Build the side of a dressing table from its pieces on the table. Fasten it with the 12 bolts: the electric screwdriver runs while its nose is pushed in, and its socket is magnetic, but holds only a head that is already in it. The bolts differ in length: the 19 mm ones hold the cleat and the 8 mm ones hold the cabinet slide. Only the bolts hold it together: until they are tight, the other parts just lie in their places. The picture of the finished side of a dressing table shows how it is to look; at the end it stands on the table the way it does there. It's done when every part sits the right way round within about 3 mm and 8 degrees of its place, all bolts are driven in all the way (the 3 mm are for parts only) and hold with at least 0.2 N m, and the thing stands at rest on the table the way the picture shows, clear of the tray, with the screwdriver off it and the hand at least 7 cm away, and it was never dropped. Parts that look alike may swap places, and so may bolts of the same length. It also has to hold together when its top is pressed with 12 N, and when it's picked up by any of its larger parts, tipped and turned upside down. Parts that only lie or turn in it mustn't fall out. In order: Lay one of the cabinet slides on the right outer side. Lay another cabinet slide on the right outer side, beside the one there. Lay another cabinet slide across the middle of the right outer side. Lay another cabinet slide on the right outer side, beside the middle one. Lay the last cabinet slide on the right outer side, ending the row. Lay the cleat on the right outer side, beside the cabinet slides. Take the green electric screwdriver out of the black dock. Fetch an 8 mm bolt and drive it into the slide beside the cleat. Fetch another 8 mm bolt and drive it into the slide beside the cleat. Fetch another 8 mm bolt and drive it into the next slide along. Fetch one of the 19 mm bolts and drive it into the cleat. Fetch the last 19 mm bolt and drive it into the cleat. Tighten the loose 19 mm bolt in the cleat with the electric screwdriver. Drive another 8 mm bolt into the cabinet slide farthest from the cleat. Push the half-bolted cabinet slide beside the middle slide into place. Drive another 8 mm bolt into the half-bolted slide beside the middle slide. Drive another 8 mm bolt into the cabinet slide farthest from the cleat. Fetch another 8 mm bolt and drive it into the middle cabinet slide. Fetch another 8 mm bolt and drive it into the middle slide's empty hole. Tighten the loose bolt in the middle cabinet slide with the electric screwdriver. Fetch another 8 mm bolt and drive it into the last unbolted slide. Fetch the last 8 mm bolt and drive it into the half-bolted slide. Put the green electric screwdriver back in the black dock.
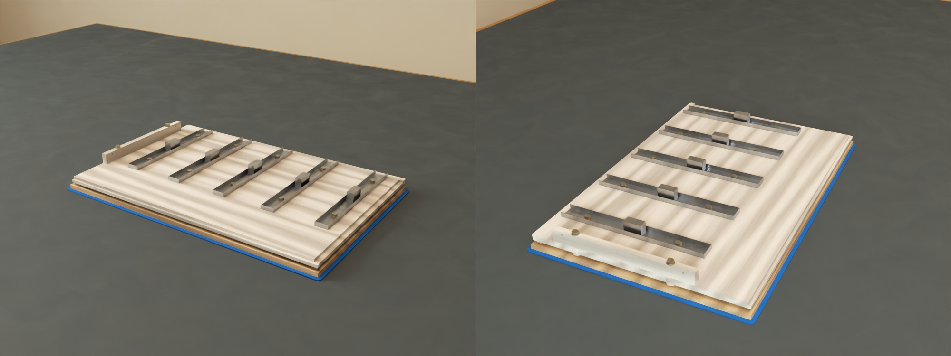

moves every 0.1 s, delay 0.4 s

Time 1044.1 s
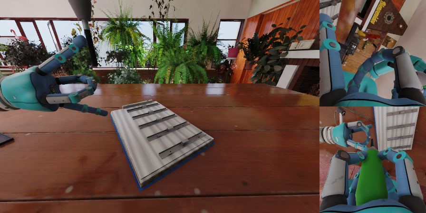C525 R465474305500600501593501464026t500480622i520500622m500519622r479500622e536437312 L463515305592499540461476589000t500505611i583500619m500495611r417500619e374508224 E476525

Rm504460467
Rm504460467
Rm504460467
Rm504460467
Rt501530479i459500465m504460467
Rt501530479m504460467
Ri460500466m504460467 Lt500494494
Rt501530480m504460467
Rt501530480m504460467
Rt501530480m504460467
Rm504460467
Rt501530479i459500465m504460467
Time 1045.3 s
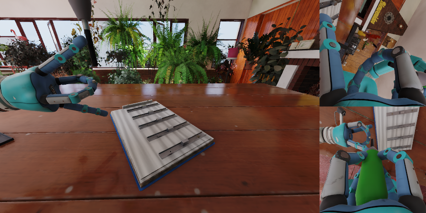C525 R465474305500600501593501464026t500480622i520500622m500519622r479500622e536437312 L463515305592499540461475589000t500505611i583500619m500495611r417500619e374508224 E476525

Rt501530479m504460467
Rt501530480i460500466m504460467
Rt501530480m504460467
Rt501530480m504460467
Rm504460467
Rt501530479i459500465m504460467
Rt501530479m504460467
Rt501530480i460500466m504460467
Rt501530480m504460467 Lm500510493
Rt501530480m504460467 Lt500493494
Rt501530479i459500465m504460467
Rt501530479m504460467
Rt501530480i460500466m504460467
Rt501530480m504460467
